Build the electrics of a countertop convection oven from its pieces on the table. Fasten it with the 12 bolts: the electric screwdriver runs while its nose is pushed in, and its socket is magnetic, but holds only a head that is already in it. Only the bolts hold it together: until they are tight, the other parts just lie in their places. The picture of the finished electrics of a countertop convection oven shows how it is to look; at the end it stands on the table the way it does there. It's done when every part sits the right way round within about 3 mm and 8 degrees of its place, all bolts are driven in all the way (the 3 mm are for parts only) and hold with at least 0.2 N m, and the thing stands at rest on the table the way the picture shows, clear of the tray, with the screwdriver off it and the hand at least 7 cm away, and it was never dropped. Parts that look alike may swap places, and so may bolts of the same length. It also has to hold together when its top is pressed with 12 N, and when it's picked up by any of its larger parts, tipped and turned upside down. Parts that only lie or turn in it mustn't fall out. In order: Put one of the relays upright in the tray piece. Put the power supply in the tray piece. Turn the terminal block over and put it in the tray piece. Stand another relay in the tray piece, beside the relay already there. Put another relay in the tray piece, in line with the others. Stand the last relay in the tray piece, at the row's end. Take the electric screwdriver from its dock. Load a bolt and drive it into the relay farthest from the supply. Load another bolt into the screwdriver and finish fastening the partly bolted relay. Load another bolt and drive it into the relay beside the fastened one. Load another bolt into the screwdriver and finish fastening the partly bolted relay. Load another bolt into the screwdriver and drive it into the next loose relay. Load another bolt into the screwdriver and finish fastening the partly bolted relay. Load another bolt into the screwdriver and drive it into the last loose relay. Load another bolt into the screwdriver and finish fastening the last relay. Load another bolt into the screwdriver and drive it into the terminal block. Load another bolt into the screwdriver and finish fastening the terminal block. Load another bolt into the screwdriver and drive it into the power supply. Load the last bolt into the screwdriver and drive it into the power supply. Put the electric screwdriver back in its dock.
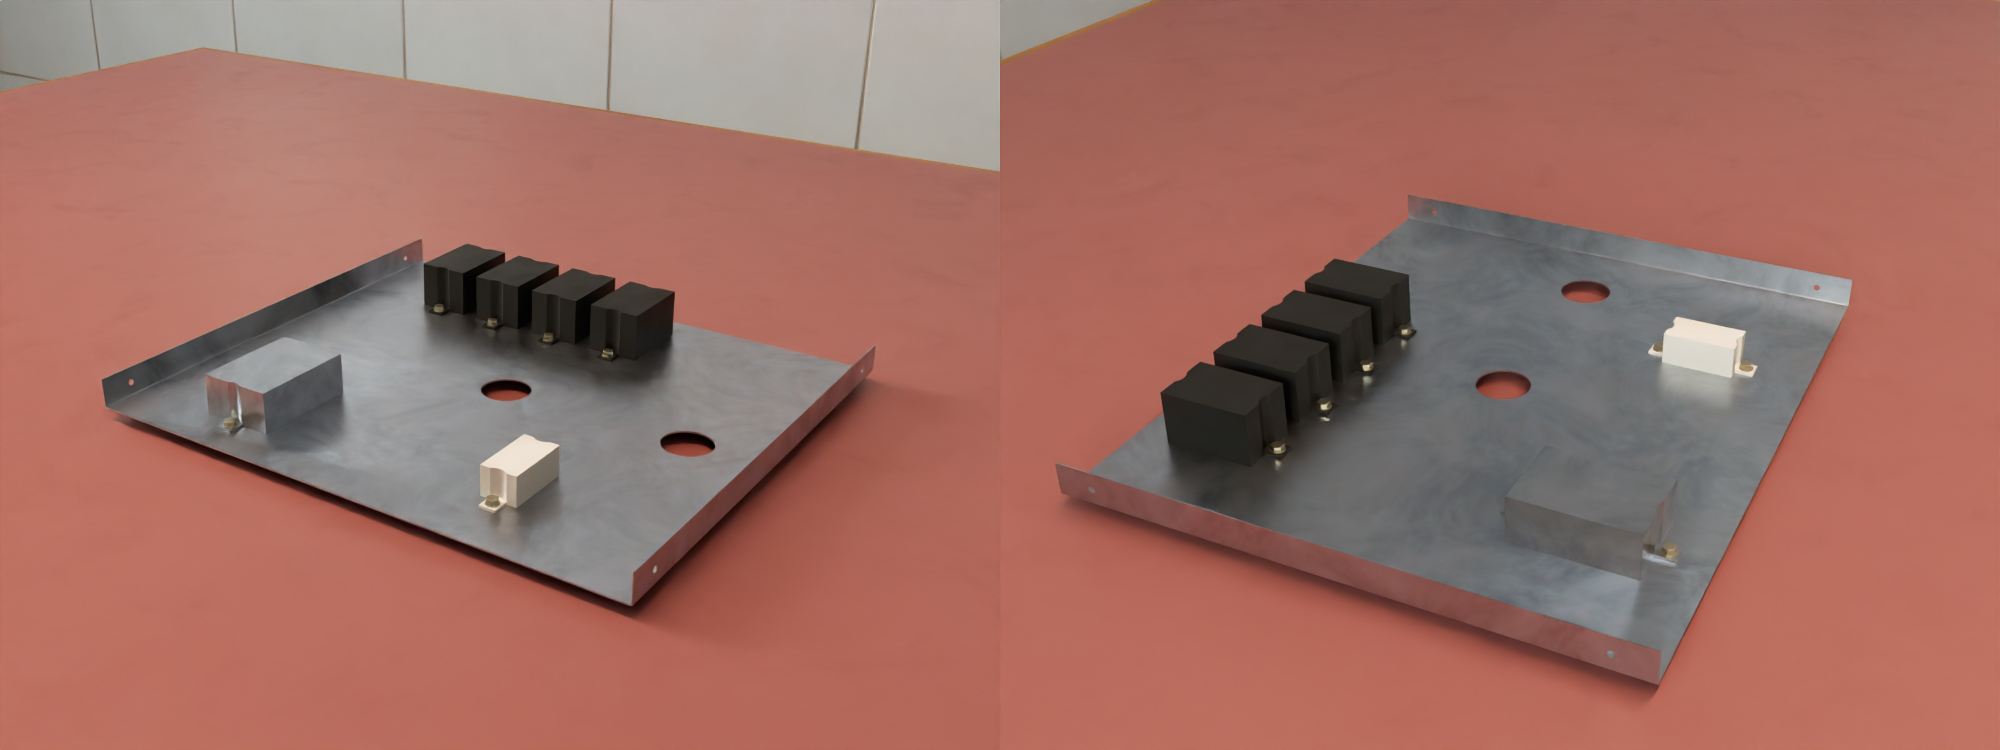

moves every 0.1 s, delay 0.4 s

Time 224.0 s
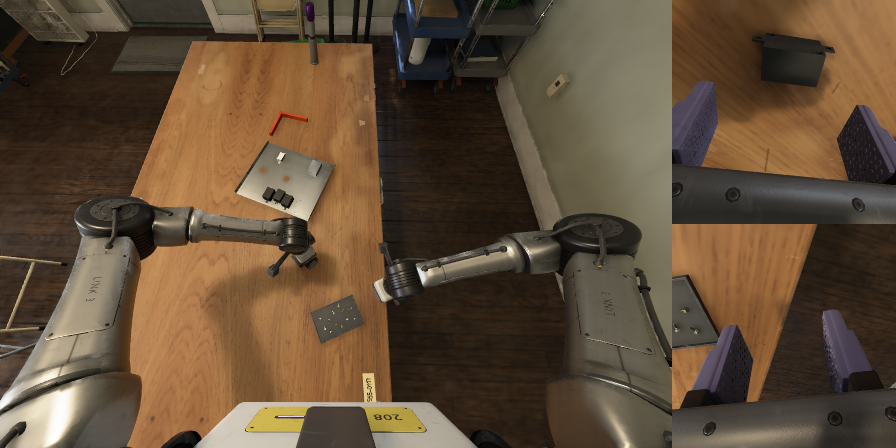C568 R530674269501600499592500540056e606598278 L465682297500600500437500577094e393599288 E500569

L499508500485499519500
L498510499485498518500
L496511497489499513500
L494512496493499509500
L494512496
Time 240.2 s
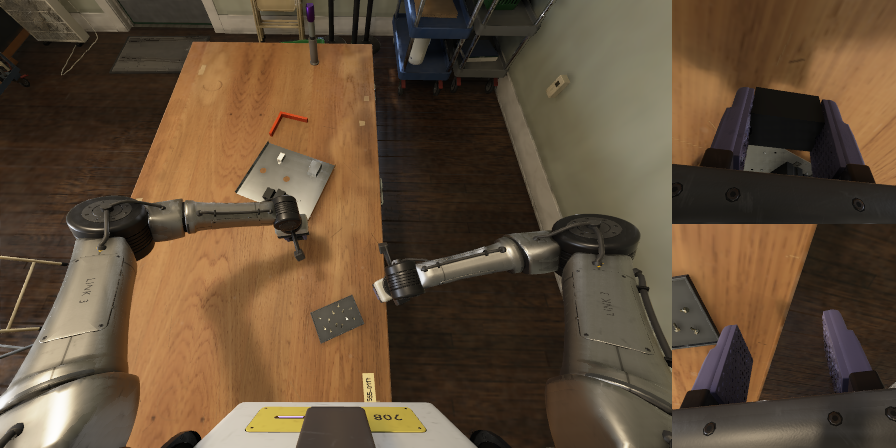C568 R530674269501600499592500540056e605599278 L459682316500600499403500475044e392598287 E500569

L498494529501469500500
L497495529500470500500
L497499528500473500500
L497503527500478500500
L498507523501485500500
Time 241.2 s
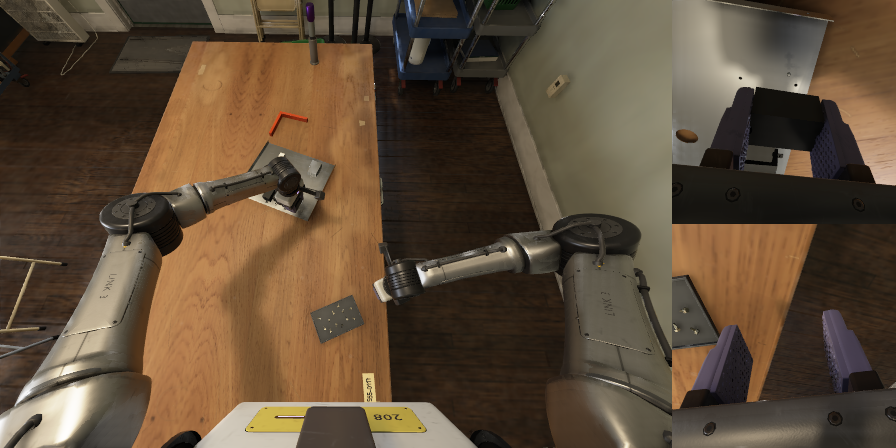C568 R530674269501600499592500540056e605599278 L456682344500600500461500408044e403602291 E500569

hold
hold
hold
hold
hold
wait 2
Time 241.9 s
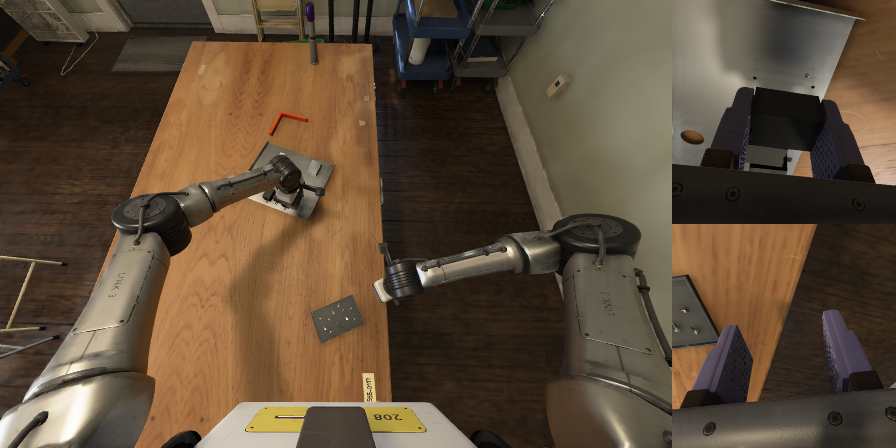C568 R530674269501600499592500540056e605599278 L456683346500600500461500408044e405603291 E500569

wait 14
L500501500
L500506499
L500511499
L500516500e508506500
L500516501
L500513502
L499509501
L499504500
hold
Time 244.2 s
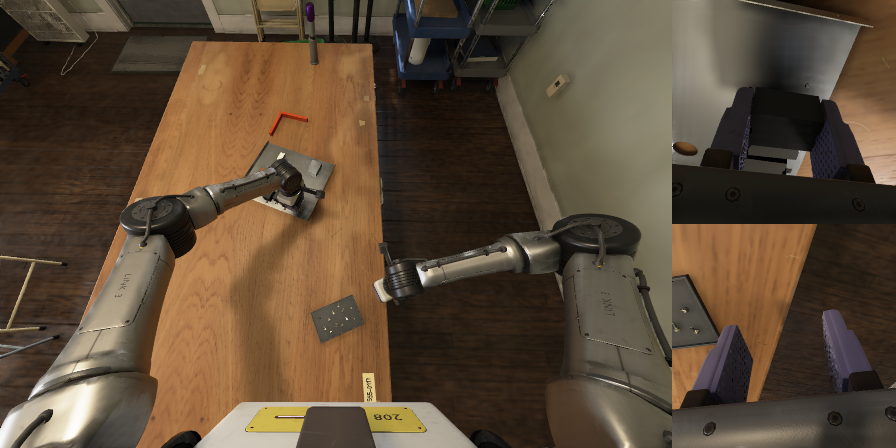C568 R530674269501600499592500540056e605598278 L456690346500600500461500408044e408605291 E500569

L500500500
L500501500
L500502500
L500502500
L500502501
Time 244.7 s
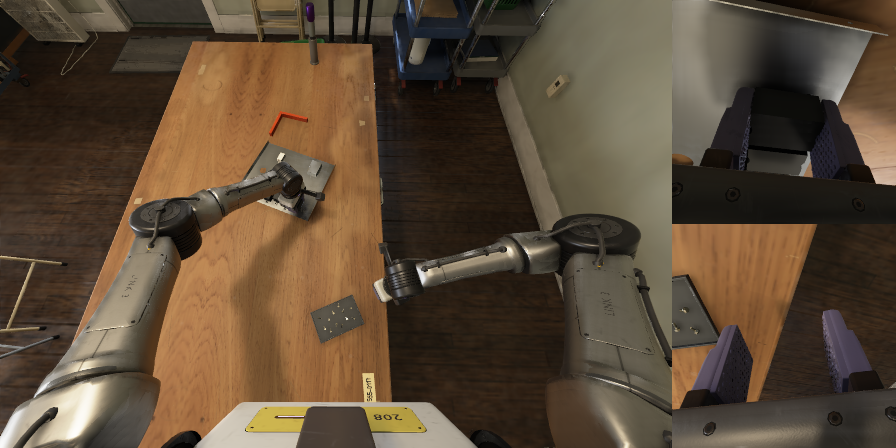C568 R530674269501600499592500540056e605599278 L455691346500600500461500408044e409607291 E500569

L499502501
hold
L499501500
hold
hold
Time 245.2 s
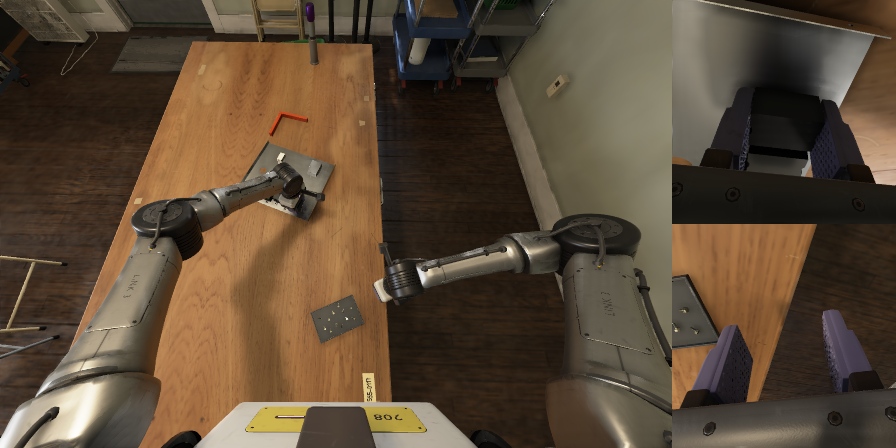C568 R537672267501600499591500541056e612597278 L461690344500600500463500407044e416605288 E500569

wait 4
L499501500500500500514
L499501500500500500512
L499500500
hold
hold
hold
L501500500
hold
hold
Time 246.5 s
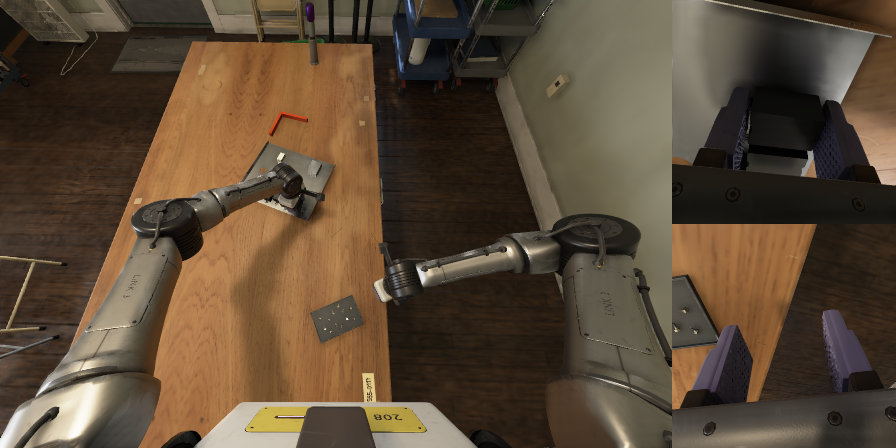C568 R537672267501600499591500541056e612597278 L461690344500600500463500407056e416605288 E500569

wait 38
R500497500 L500497500
R500490500e500491500 L500491500e500490501
R500482500e500482500 L500482500e501481501
R500476501e499475500 L500475501e502474500
R500473500e499471500 L500472500e501472500
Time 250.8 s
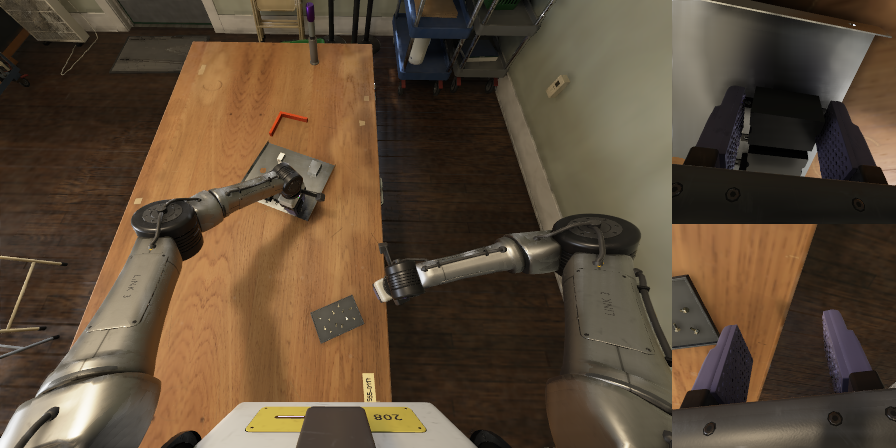C568 R530673268501600499592500540056e606598278 L455692346500600500461500408056e409607290 E500569

R500469500e500468500 L500469500e501468499
R500467500e500466499 L500468500e502467499
R500468501e500467498 L500468500e503468498
R500473500e499470496 L499472500e504471496
R500478500e499475496 L499478499e505477495
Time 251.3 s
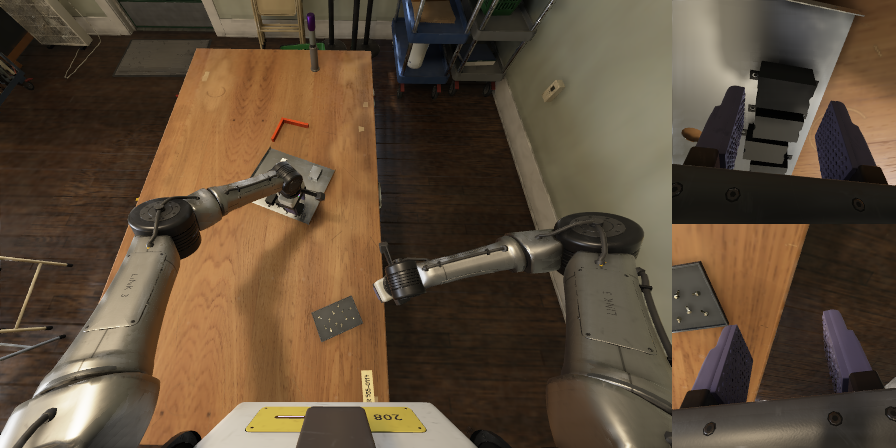C568 R536665267500600499592500540056e611591277 L461683345500600500461500408056e414600290 E500569

R500485500e499482496 L500485499e506484495
Le506492495
hold
R499500499
hold
